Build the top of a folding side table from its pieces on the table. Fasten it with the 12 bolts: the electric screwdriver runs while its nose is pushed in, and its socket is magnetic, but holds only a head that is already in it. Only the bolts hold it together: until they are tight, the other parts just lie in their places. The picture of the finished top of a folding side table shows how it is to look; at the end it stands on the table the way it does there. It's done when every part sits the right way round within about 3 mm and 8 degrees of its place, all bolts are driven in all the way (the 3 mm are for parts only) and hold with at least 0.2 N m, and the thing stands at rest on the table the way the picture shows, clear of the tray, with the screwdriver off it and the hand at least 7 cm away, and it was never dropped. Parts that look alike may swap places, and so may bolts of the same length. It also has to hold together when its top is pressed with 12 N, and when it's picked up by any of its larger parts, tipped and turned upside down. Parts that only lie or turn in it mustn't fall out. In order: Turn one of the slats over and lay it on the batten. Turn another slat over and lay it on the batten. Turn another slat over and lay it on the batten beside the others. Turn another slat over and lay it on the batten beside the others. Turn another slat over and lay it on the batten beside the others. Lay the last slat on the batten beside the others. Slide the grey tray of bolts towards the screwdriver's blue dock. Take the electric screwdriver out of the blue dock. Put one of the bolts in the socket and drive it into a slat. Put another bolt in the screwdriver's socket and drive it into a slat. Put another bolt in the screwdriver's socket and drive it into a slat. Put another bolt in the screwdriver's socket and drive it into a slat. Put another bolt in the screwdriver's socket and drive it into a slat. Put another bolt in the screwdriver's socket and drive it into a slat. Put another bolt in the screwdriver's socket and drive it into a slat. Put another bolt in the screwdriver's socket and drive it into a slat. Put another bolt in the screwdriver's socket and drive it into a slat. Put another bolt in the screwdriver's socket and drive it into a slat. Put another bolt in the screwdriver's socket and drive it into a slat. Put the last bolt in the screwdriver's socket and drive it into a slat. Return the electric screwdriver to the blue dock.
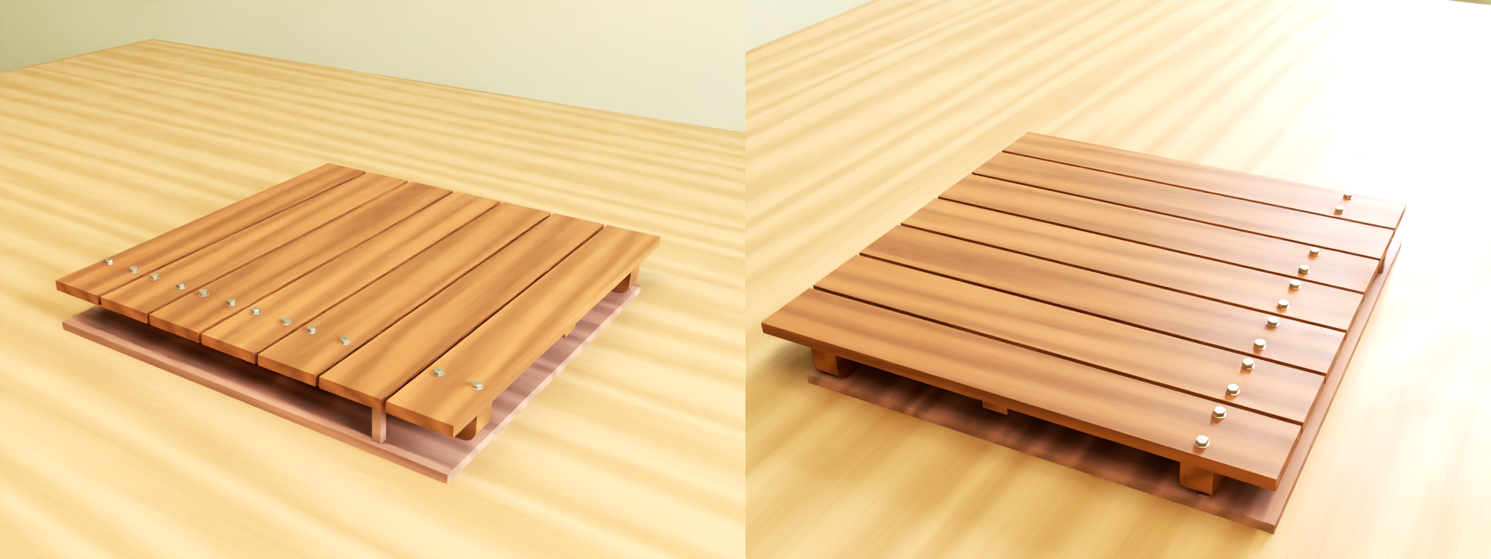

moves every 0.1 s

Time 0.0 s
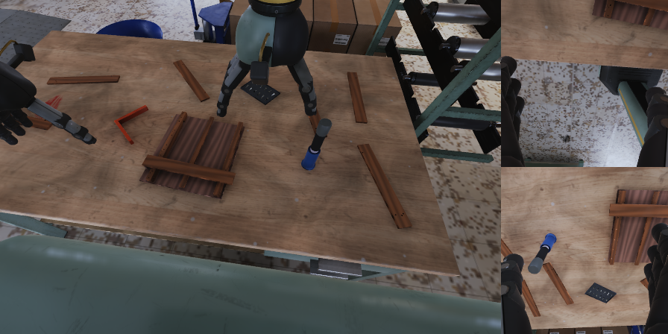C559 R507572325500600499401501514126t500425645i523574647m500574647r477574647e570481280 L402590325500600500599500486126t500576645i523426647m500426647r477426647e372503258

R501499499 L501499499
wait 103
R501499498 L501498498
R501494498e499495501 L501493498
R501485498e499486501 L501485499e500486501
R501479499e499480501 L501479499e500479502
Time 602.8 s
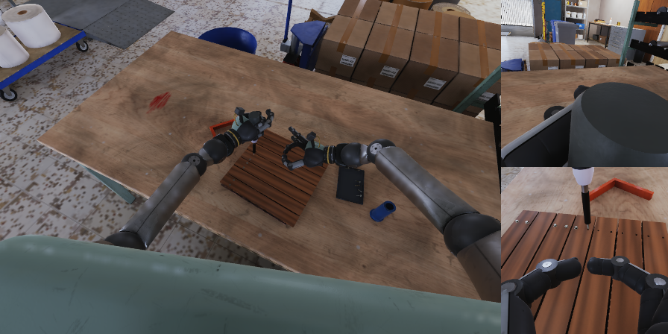C559 R530671367413540529532500595005t500488629i523603629m500510631r477601631e607612276 L516643391574496567567497426000t500499638i523531553m500517578r477534549e428636275

L499502499t500490496i499459467m501472439r501454470
L500502499t500489495i499459467m501471442r501454470
L500501500i499459467m501472442r501454470
L500501500t500488495i499459467m501473442r501454470
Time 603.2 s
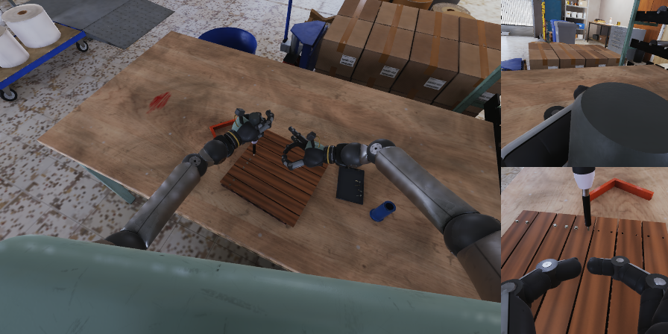C559 R530671367413540529532500595005t500488629i523603629m500510631r477601631e607612276 L516644391574496567567497426000t500499638i523531553m500517578r477534549e428636275

Lt500487494i499459467m501473439r501454470
L500501499i499459467m501471442r501454470
Lt500486494i499459467m501472442r501454470
Lt500486493i499459467m501473442r501454470
Lt500485493i499459467m501474441r501454470
Lt500485492i499459467m501473443r501454470
Lt500491496i499459467m501473442r501454470
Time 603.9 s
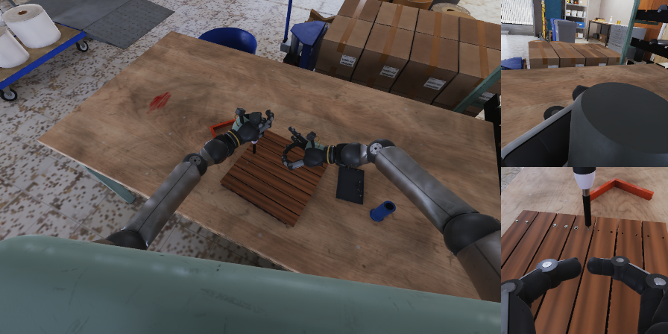C559 R530671367413540529532500595005t500488629i523603629m500510631r477601631e607612276 L517645392574496567567497426000t500497637i523531553m500517578r477534549e428636275

Lt500495498i499459467m501474441r501454470
Lt500497499i499459467m501473443r501454470
Li499459467m501473439r501454470
Lt500493497i499459467m501471442r501454470
Lt500491496i499459467m501472442r501454470
Lt500490496i499459467m501472443r501454470
Lt500489496i499459467m501472440r501454470
Lt500489495i499459467m501473440r501454470
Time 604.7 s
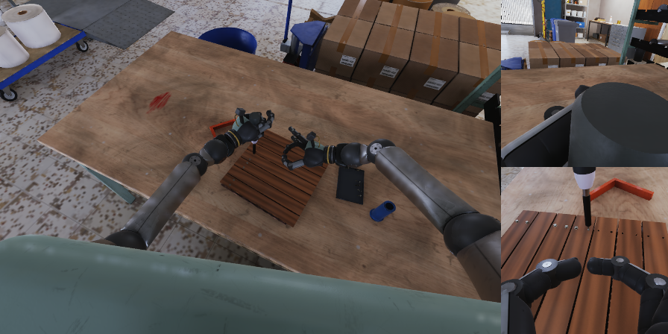C559 R530671367413540529532500595005t500488629i523603629m500510631r477601631e607612276 L517645392574496567567497426000t500500638i523531553m500517578r477534549e428636276

L498499498t500488495i499459467m501474441r501454470
L497498498t500487494i499459467m501470441r501454470
Li499459467m501471441r501454470
L499499499t500489495i499459467m501472442r501454470
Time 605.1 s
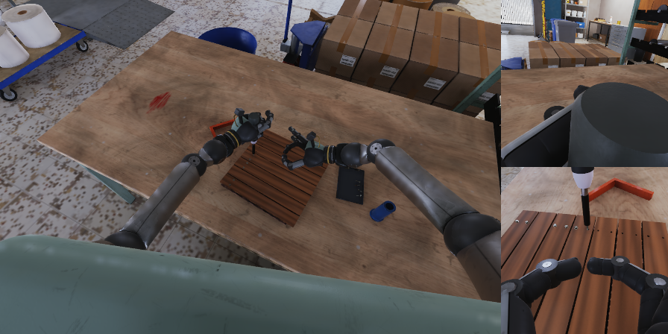C559 R530671367413540529532500595005t500488629i523603629m500510631r477601631e607612276 L516645391574496567567497426000t500499638i523531553m500517578r477534549e428636275

L501500500t500488495i499459467m501473442r501454470
L502500501i499459467m501470441r501454470
L501500498t500487494i499459467m501471441r501454470
L498500496i499459467m501473440r501454470
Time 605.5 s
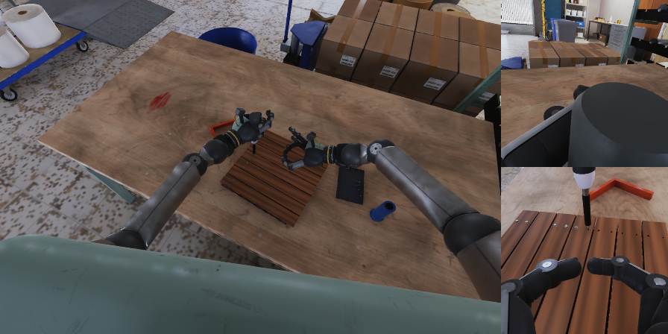C559 R530671367413540529532500595005t500488629i523603629m500510631r477601631e607612276 L516645391574497567567497426000t500498638i523531553m500517578r477534549e428636275

L497500498t500486493i499459467m501474441r501454470
L497500502i499459467m501472443r501454470
L500500501t500485493i499459467m501473440r501454470
L503500498t500485492i499459467m501471442r501454470
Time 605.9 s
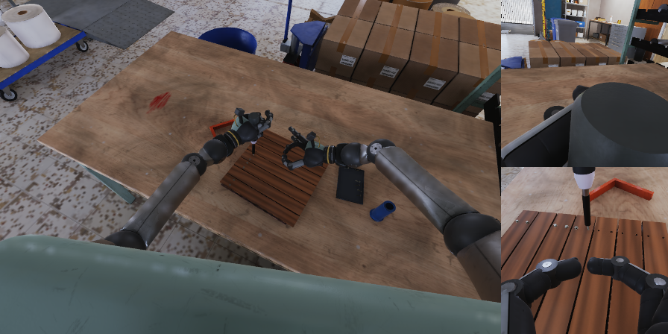C559 R530671367413540529532500595005t500488629i523603629m500510631r477601631e607612276 L516645392574497567567497426000t500498637i523531553m500517578r477534549e428636275

L500499496t500486493i499459467m501472441r501454470
L496497497t500494497i499459467m501473440r501454470
L497497500t500497499i499459467m501471442r501454470
L501498503t500497499i499459467m501472441r501454470
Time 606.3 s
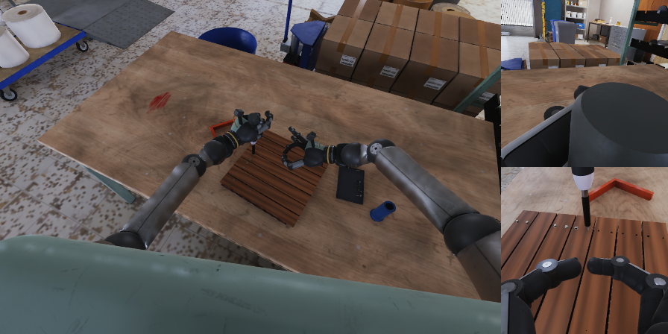C559 R530671367413540529532500595005t500488629i523603629m500510631r477601631e607612276 L516645391574496567567497426000t500499637i523531553m500517578r477534549e428636275

L502499501t500497499i499459467m501472442r501454470
L501499498t500495498i499459467m501470441r501454470
L500499498t500494498i499459467m501471441r501454470
Lt500492497i499459467m501472442r501454470
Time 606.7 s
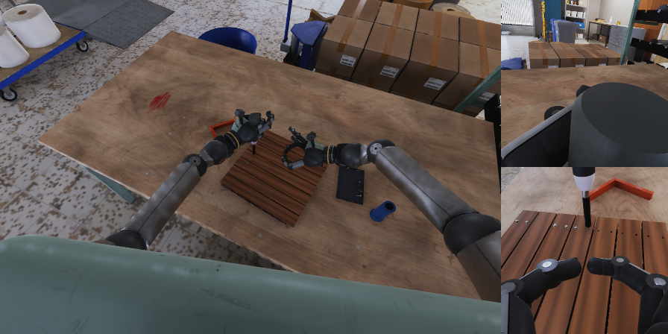C559 R530671367413540529532500595005t500488629i523603629m500510631r477601631e607612276 L516645392574496567567497426000t500501638i523531553m500517578r477534548e429636275

Lt500491497i499459467m501472442r501454470
Lt500490496i499459467m501470442r501454470
Lt500489496i499459467m501472442r501454470
Li499459467m501473442r501454470
Lt500488495i499459467m501472439r501454470
L499502498t500488495i499459467m501473439r501454470
L499505498t500487494i499459467m501474440r501454470
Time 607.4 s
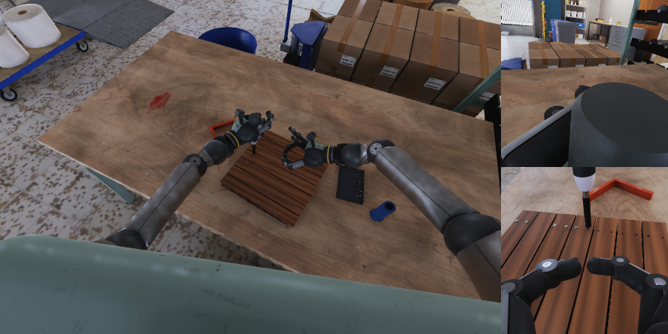C559 R530671367413540529532500595005t500488629i523603629m500510631r477601631e607612276 L516645392574496567567497426000t500500638i523531553m500517578r477534548e429636275

L500508498t500486494i499459467m501474440r501454470
L500509499t500485493i499459467m501471441r501454470
L501509499i499459467m501471441r501454470
L501506500500500499500t500484492i499459467m501472442r501454470
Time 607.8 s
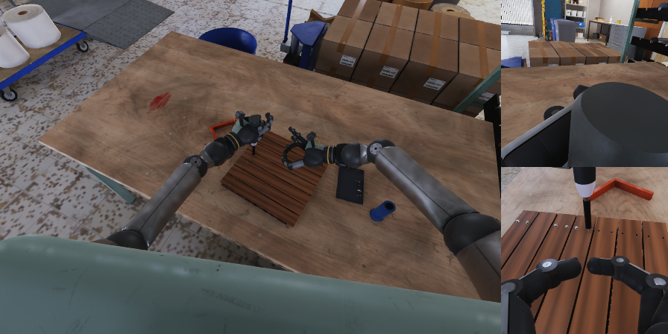C559 R530671367413540529532500595005t500488629i523603629m500510631r477601631e607612277 L516648392574497567567498426000t500498638i523531553m500517578r477534548e429636276

Li499459467m501474441r501454470
Lt500488494i499459467m501473443r501454470
Lt500495498i499459467m501473442r501454470
Lt500497498i499459467m501474441r501454470
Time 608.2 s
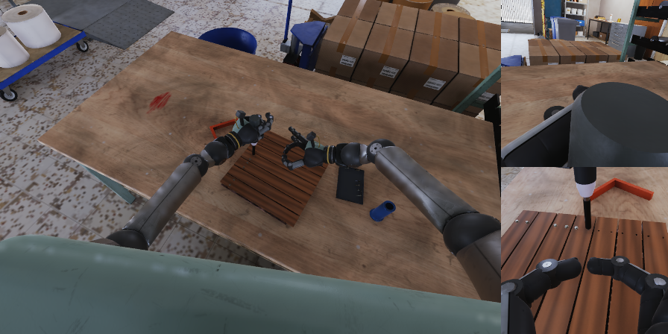C559 R530671367413540529532500595005t500488629i523603629m500510631r477601631e607612277 L517648392574497567567497425000t500498637i523531553m500517578r477534548e429636276

Lt500497499i499459467m501473443r501454470
Lt500493497i499459467m501472440r501454470
Lt500491497i499459467m501473440r501454470
Lt500490496i499459467m501474441r501454470
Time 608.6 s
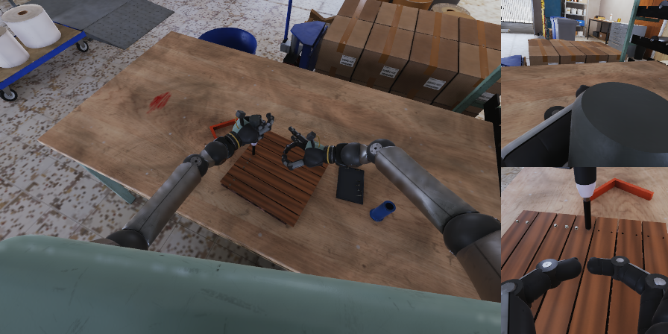C559 R530671367413540529532500595005t500488629i523603629m500510631r477601631e607612277 L517648392574497567567497425000t500501638i523531553m500517578r477534548e429635276

Lt500489496i499459467m501470441r501454470e515503496
Lt500489495i499459467m501471441r501454470
R502498498 Lt500488495i499459467m501472442r501454470
R505496497 L500503498t500487494i499459467m501473442r501454470
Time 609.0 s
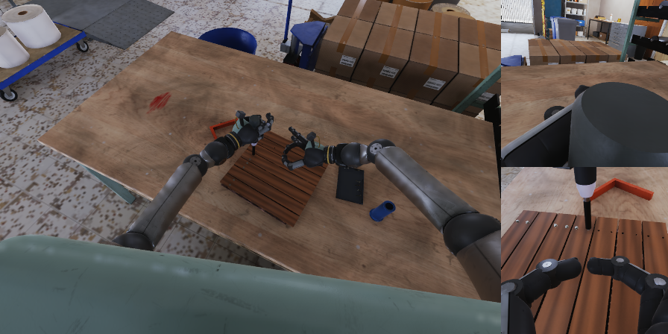C559 R530671367413540529532500595005t500488629i523603629m500510631r477601631e607612276 L516648392574497567567497426000t500500638i523531553m500517578r477534548e432636275

R512493495501499499500 Li499459467m501471442r501454470
R522490493503499498500 L500504498t500489495i499459467m501471442r501454470
R529491491509495492500 Lt500488495i499459467m501472443r501454470
R531497490518488483500 Li499459467m501473442r501454470
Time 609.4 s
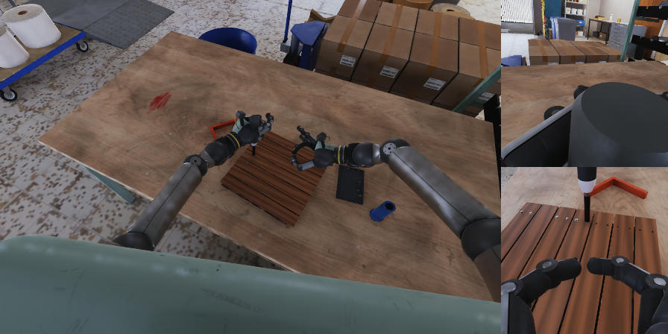C559 R539668364415544529529492595005t500488629i523603629m500510631r477601631e613608273 L517648392574497567567497426000t500499638i523531553m500517578r477534548e432636275

R529500492525482478500 Li499459467m501471442r501454470
R527502492527479476500 L499504498t500487494i499459467m501471441r501454470
R525502492526477476500 Lt500486493i499459467m501472442r501454470
R525503492524476477500 Li499459467m501474441r501454470
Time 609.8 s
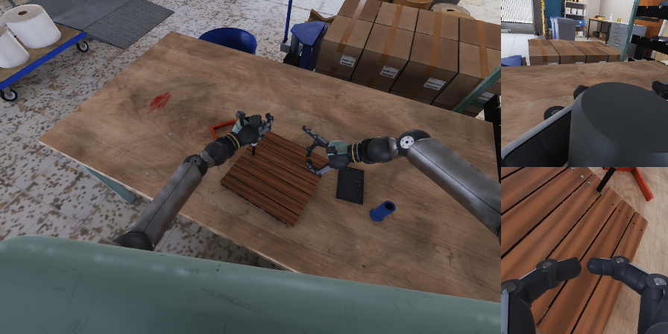C559 R551669361425561526491452587005t500488629i523603629m500510631r477601631e622598273 L516648392575497567567498425000t500498638i523531553m500517578r477534548e432636275

R525503493523474477500 Lt500485493i499459467m501471441r501454470
R526503493522472477500 Lt500485493i499459467m501473440r501454470
R525503493521470477500 Li499459467m501474440r501454470
R526503492519469478500e506477509 L499505498t500491496i499459467m501474441r501454470
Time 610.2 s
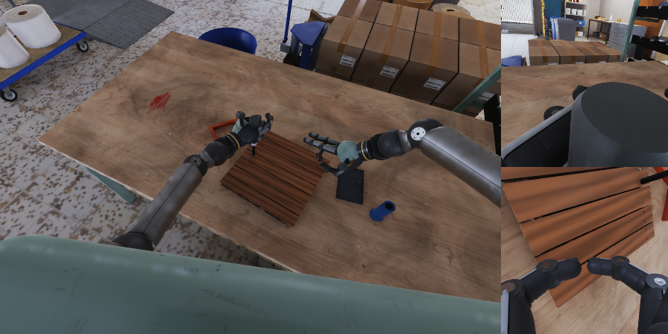C559 R563671358439577521441439553005t500488629i523603629m500510631r477601631e626589274 L516649392574497567567498425000t500498637i523531553m500517578r477534548e432636275

R525503493517468479500 Lt500496498i499459467m501473443r501454470
R526503493516467479500 Lt500497499i499459467m501473442r501454470
R525504492514465480500 Li499459467m501471442r501454470
R525503493512464480500 Lt500492497i499459467m501472442r501454470
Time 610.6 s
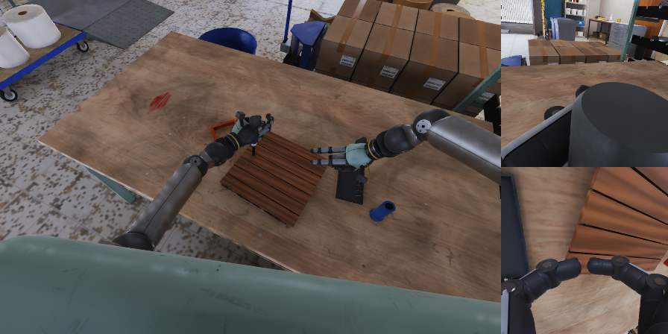C559 R574673355454587516412453508005t500488629i523603629m500510631r477601631e628581277 L516649392574497567567498425000t500501638i523531553m500517578r477534548e432636275

R525503493510464481500 Lt500490496i499459467m501473442r501454470
R525504492508463481500 Lt500489495i499459467m501472439r501454470
R525504492506462482500 L500504498t500488495i499459467m501473439r501454470
R525503493504462483500 Li499459467m501474440r501454470
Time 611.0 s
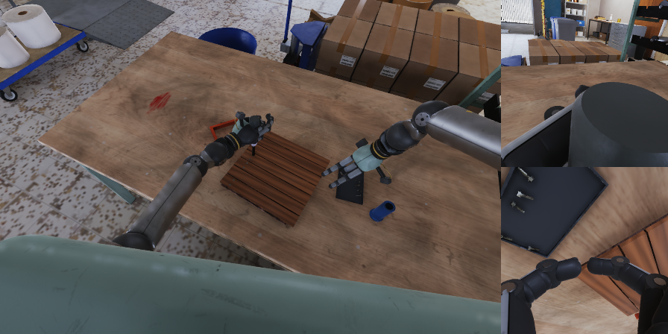C559 R587676351476597508417484446005t500488629i523603629m500510631r477601631e627575282 L516649392574497567567498425000t500500638i523531553m500517578r477534548e432636275

R525503494502463484500e493486515 Lt500488495i499459467m501474440r501454470
R523504493500463485500 Lt500487494i499459467m501471441r501454470
R519508494499469488500 L499504499t500486494i499459467m501471441r501454470
R514518495499477491500 Lt500488495i499459467m501472442r501454470
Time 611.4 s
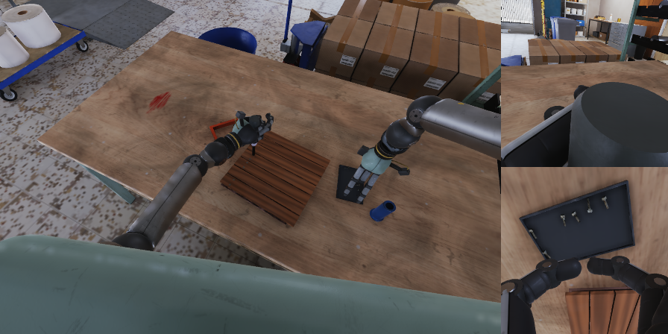C559 R597677348493600502450498413005t500488629i523603629m500510631r477601631e625570286 L517649392575497567567498425000t500499638i523531553m500517578r477534548e432636275

R508523497499486494500 Lt500488494i499459467m501474441r501454470
R503521498 L500504498t500487494i499459467m501471441r501454470
R499515499 Li499459467m501473440r501454470
R499510499500500500500 Lt500486493i499459467m501474440r501454470
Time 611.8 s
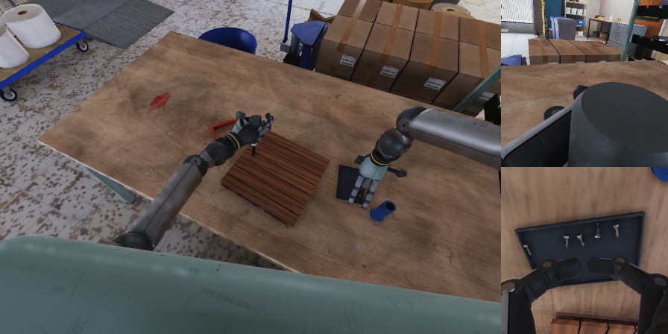C559 R600687347500600500466500406005t500488629i523603629m500510631r477601631e621574289 L517649392574497567567497426000t500498637i523531553m500517578r477534548e432636275

R499505500 Li499459467m501472443r501454470
L499504498t500485493i499459467m501472439r501454470
Lt500485493i499459467m501471442r501454470
Lt500485492i499459467m501472441r501454470
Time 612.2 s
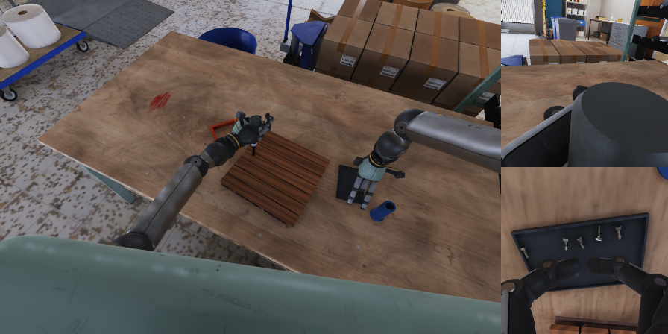C559 R600689347499600500466500406005t500488629i523603629m500510631r477601631e621575289 L516649392574497567567498426000t500498637i523531553m500517578r477534548e432637275

Lt500492496i499459467m501473440r501454470
Lt500496498i499459467m501471442r501454470
Lt500497499i499459467m501472441r501454470
Lt500497499i499459467m501472442r501454470
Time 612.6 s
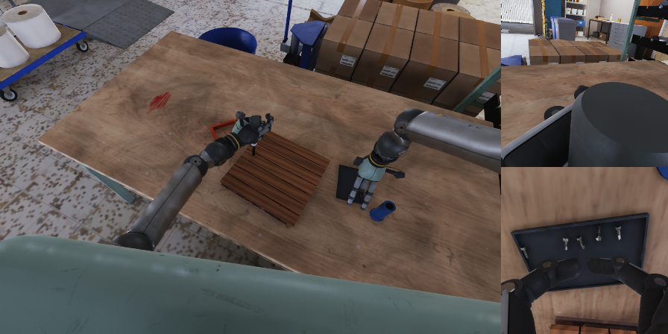C559 R600688347499600500466500406005t500488629i523603629m500510631r477601631e621575289 L516649392574497567567498426000t500500638i523531553m500517578r477534548e432636275

Li499459467m501470442r501454470
Lt500494498i499459467m501471441r501454470
Lt500492498i499459467m501472442r501454470
Lt500491497i499459467m501472442r501454470
Lt500490496i499459467m501472439r501454470
Lt500489496i499459467m501471442r501454470
Lt500488495i499459467m501472443r501454470
Lt500488495i499459467m501472443r501454470
Lt500487494i499459467m501472440r501454470
Lt500486494i499459467m501473440r501454470
Lt500486493i499459467m501474441r501454470
Lt500485493i499459467m501470441r501454470
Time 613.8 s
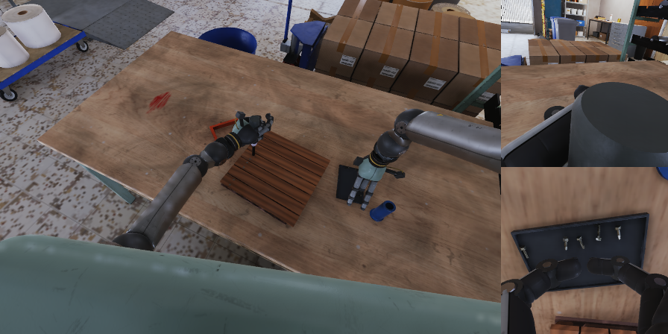C559 R600688347499600500466500406005t500488629i523603629m500510631r477601631e621575289 L516649392574497567567497425000t500498638i523531553m500517578r477534548e432636275

Lt500485492i499459467m501471441r501454470
Lt500484492i499459467m501473440r501454470
Li499459467m501474441r501454470
Lt500484492i499459467m501472443r501454470
Lt500492497i499459467m501473442r501454470
Lt500496498i499459467m501474441r501454470
Lt500497499i499459467m501473443r501454470
Lt500497499i499459467m501472439r501454470
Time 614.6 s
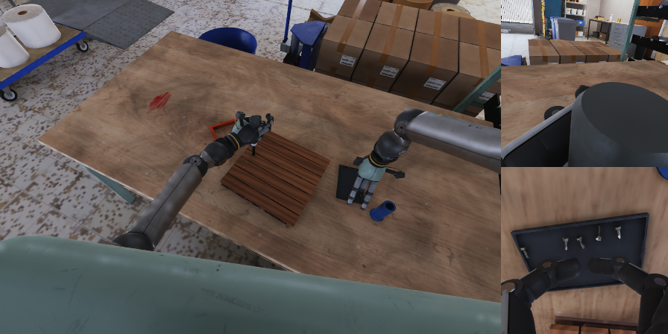C559 R600688347499600500466500406005t500488629i523603629m500510631r477601631e621575289 L516649392574497567567497425000t500500638i523531553m500517578r477534548e432636275

Lt500492497i499459467m501473439r501454470
Lt500491496i499459467m501474440r501454470
Lt500489496i499459467m501472443r501454470
Lt500488495i499459467m501472440r501454470
Lt500488495i499459467m501474441r501454470
R500497502499501500500 Lt500488495i499459467m501471441r501454470
R501494505498503501500 Lt500487494i499459467m501471441r501454470
R502490510498505501500 Lt500486494i499459467m501472442r501454470
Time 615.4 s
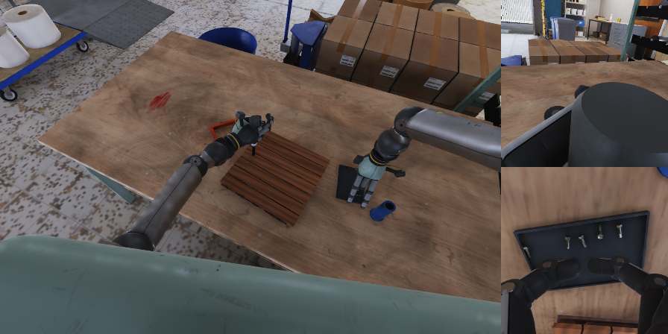C559 R600688348499600499465499406005t500488629i523603629m500510631r477601631e620575291 L516649392574497567567498425000t500500638i523531553m500517578r477534548e432636275

R503490512497506501500 L500505498i499459467m501473442r501454470
R502498509 Lt500488494i499459467m501471442r501454470
R501507504499502500500 Lt500487494i499459467m501471441r501454470
R500508500 Li499459467m501472442r501454470
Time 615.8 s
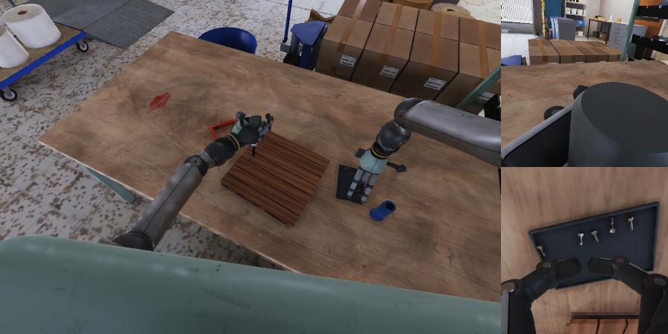C559 R601686352497600496459495409005t500488629i523603629m500510631r477601631e616575294 L517649392574497567567498425000t500498637i523531553m500517578r477534548e432636275

R499505500 Lt500486494i499459467m501474441r501454470
R499502499 Lt500486493i499459467m501471441r501454470
Lt500485493i499459467m501473440r501454470
Li499459467m501474440r501454470
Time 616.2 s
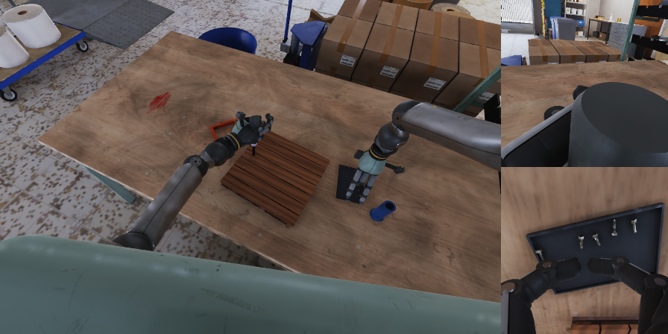C559 R601689352498600496458495409005t500488629i523603629m500510631r477601631e615576294 L517649392574497567567498425000t500497637i523531553m500517578r477534548e432636275

Lt500485492i499459467m501473442r501454470
Lt500484492i499459467m501474440r501454470
Lt500492497i499459467m501473442r501454470
Lt500496498i499459467m501474440r501454470
Lt500497499i499459467m501473442r501454470
Li499459467m501472443r501454470
Li499459467m501472443r501454470
Lt500493497i499459467m501472440r501454470
Lt500492497i499459467m501473440r501454470
Lt500491496i499459467m501474441r501454470
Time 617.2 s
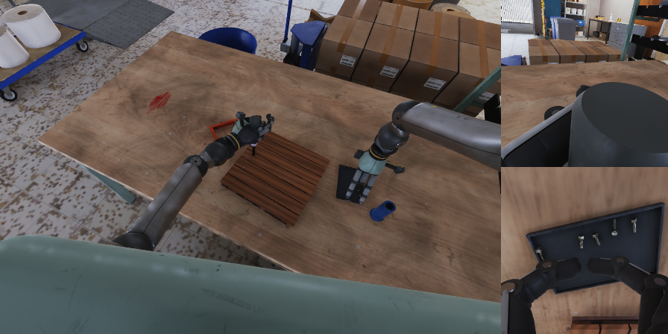C559 R601688352498600496458495409005t500488629i523603629m500510631r477601631e615576294 L517649392575497567567498425000t500501638i523531553m500517578r477534548e432636275

Lt500490496i499459467m501470441r501454470
Lt500489496i499459467m501471441r501454470
Lt500488495i499459467m501472442r501454470
Lt500488495i499459467m501470442r501454470
Lt500487494i499459467m501471441r501454470
Lt500487494i499459467m501472442r501454470
Lt500486494i499459467m501473442r501454470
Lt500486493i499459467m501472439r501454470
Lt500485493i499459467m501471442r501454470
Lt500485492i499459467m501472442r501454470
Lt500484492i499459467m501473442r501454470
Lt500484492i499459467m501474441r501454470
Lt500488495i499459467m501473443r501454470
Lt500495498i499459467m501473442r501454470
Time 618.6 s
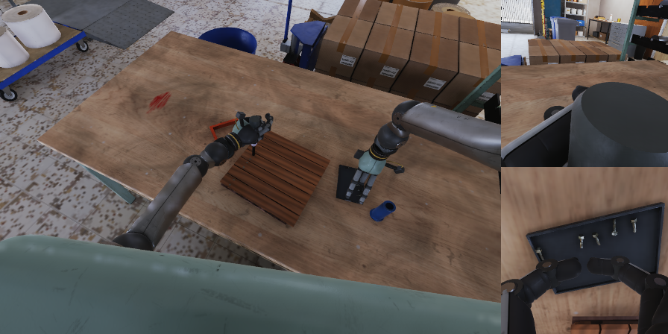C559 R601688352498600496458495409005t500488629i523603629m500510631r477601631e615576294 L517649392575497567567498425000t500497637i523531553m500517578r477534548e432636275

Lt500497499i499459467m501474441r501454470
Lt500497499i499459467m501473443r501454470
Lt500493497i499459467m501472440r501454470
Lt500491497i499459467m501473440r501454470
Lt500490496i499459467m501474441r501454470
Lt500489496i499459467m501470441r501454470
Lt500488495i499459467m501471441r501454470
Lt500488494i499459467m501472442r501454470
Lt500487494i499459467m501473442r501454470
Lt500487494i499459467m501470442r501454470
Lt500486494i499459467m501471442r501454470
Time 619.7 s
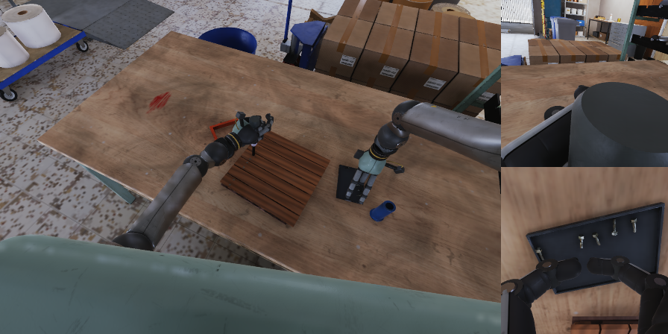C559 R601688352498600496458495409005t500488629i523603629m500510631r477601631e615576294 L517649392575497567567498425000t500499638i523531553m500517578r477534548e432636275

Lt500488495i499459467m501472443r501454470
Li499459467m501472443r501454470
Lt500487494i499459467m501472439r501454470
Li499459467m501471442r501454470
R500501499 Lt500486493i499459467m501472442r501454470
R500503499500501500500 Li499459467m501473442r501454470
R501505499500502500500 Lt500485493i499459467m501470442r501454470
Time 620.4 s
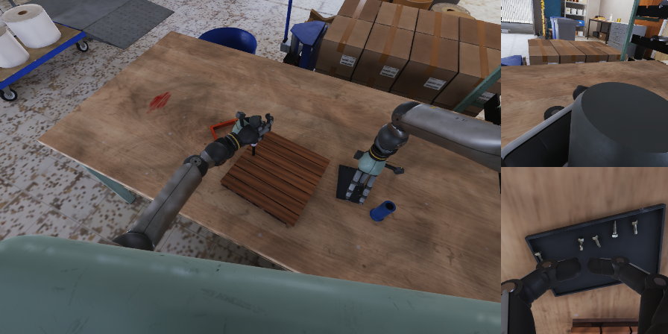C559 R602690352497600496457495410005t500488629i523603629m500510631r477601631e615577294 L517649392575497567567498425000t500498637i523531553m500517578r477534548e432636275

R501504499500502500500 Lt500485493i499459467m501473439r501454470
R501504499 Lt500485492i499459467m501473440r501454470
R501504499500501500500 Lt500492496i499459467m501473440r501454470
R501505498500502500500 Lt500496498i499459467m501471442r501454470
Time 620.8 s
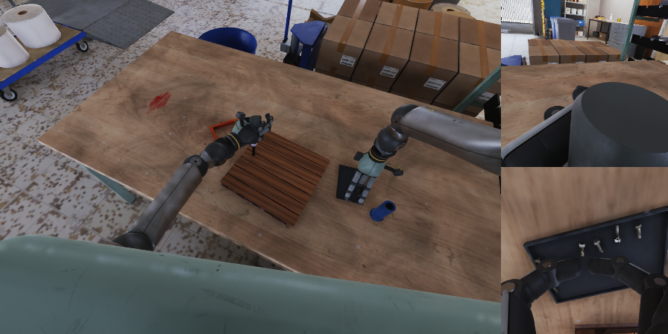C559 R602692352497600496455495411005t500488629i523603629m500510631r477601631e614578294 L517649392575497567567498425000t500498637i523531553m500517578r477534548e432636275

R501505498 Li499459467m501474440r501454470
R501505499500501500500 Lt500496499i499459467m501472442r501454470
R500505499500501500500 Li499459467m501473442r501454470
R499505499 Lt500493498i499459467m501470442r501454470
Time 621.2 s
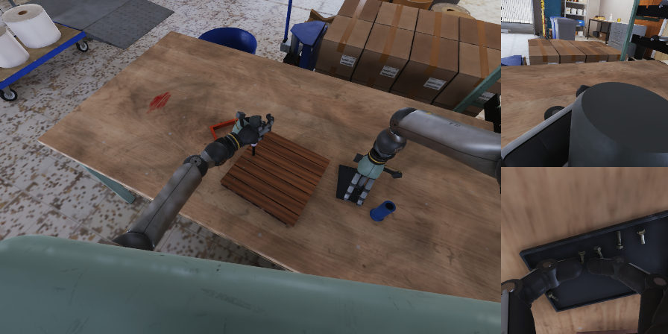C559 R603695352497600495454495411005t500488629i523603629m500510631r477601631e614580294 L517649392575497567567498425000t500501638i523531553m500517578r477534548e432636275

R499503500 Lt500492497i499459467m501472442r501454470
R500502499 Lt500491497i499459467m501472442r501454470
R500501499 Lt500490496i499459467m501470442r501454470
R500501499 Lt500489496i499459467m501472442r501454470
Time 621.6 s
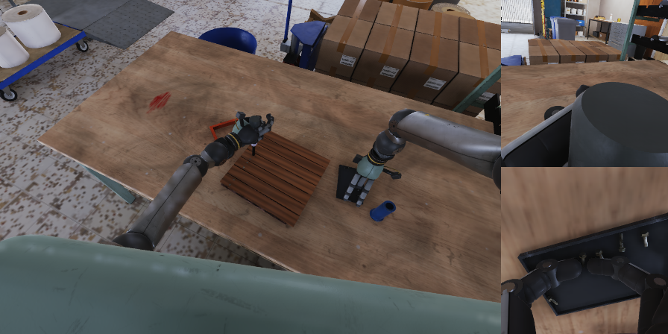C559 R603696352497600496454495411005t500488629i523603629m500510631r477601631e613581295 L517649392575497567567498425000t500501639i523531553m500517578r477534548e432636275

R499501499 Lt500488495i499459467m501472442r501454470
R499502499 Lt500487495i499459467m501472439r501454470
R499499499 Lt500487494i499459467m501473439r501454470
Rt500499500 Lt500486493i499459467m501474440r501454470
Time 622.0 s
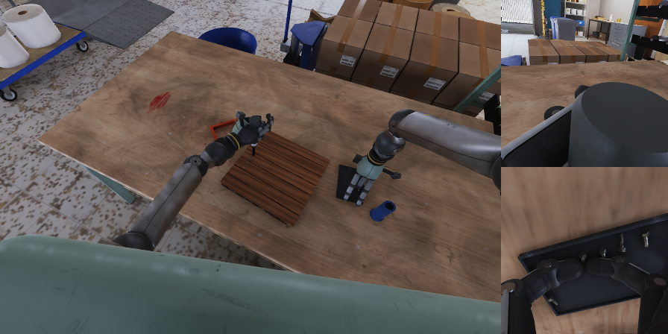C559 R603696352497600496454495411004t500488629i523603629m500510631r477601631e613581295 L517649392575497567567498425000t500500638i523531553m500517578r477534548e432636275

Lt500485493i499459467m501474440r501454470
Lt500485493i499459467m501471441r501454470
Lt500485493i499459467m501471441r501454470
Lt500484492i499459467m501472442r501454470
Lt500484492i499459467m501474441r501454470
Lt500490495i499459467m501473443r501454470
Lt500495498i499459467m501473442r501454470
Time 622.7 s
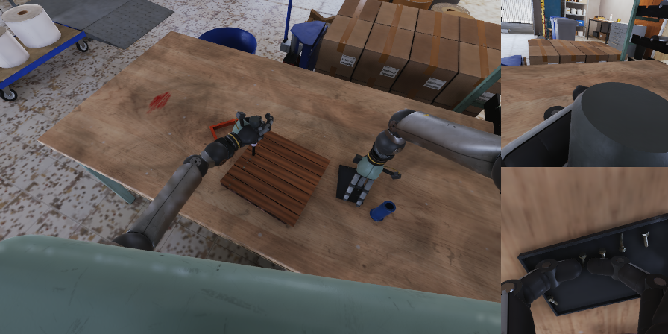C559 R603696352497600496454495411005t500488629i523603629m500510631r477601631e613581295 L517649392575497567567498425000t500498637i523531553m500517578r477534548e432636275

R499500499 Lt500497499i499459467m501474441r501454470
R499501499 Li499459467m501472443r501454470
R499502499 Lt500492497i499459467m501472440r501454470
Rt500500501m500499500r500502498 Li499459467m501473440r501454470
